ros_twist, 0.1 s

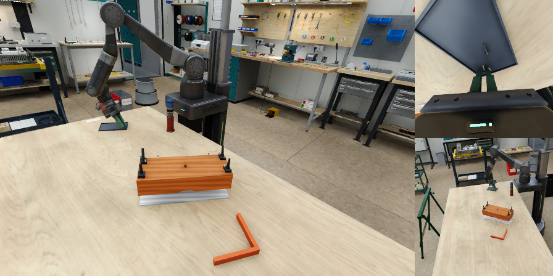R 426 -164 20, -27 42 -87, -83 -55 0, 10. Base. Camera 852 920 552, -63 -61 -48, -72 69 7

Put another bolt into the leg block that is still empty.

twist: {linear: {x: 0.000, y: 0.000, z: 0.000}, angular: {x: 0.00, y: 0.00, z: 0.00}}
gripper: {position: 0.000}
cmd_vel: {linear: {x: 0.000, y: 0.000}, angular: {z: 0.00}}
